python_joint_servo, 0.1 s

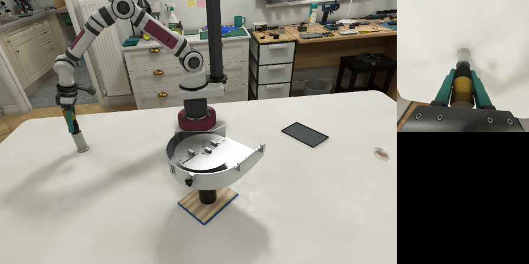R joints 73 38 91 -14 43 -2, 139 -481 115, 4 -23 -97, 98 18 -1, 36. Camera 993 50 613, -83 -4 -56, 1 100 -9
arm.servo_j([1.271, 0.671, 1.592, -0.249, 0.755, -0.035])
arm.gripper.move(0.036)

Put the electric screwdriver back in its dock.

arm.servo_j([1.270, 0.671, 1.594, -0.243, 0.753, -0.037])
arm.gripper.move(0.000)
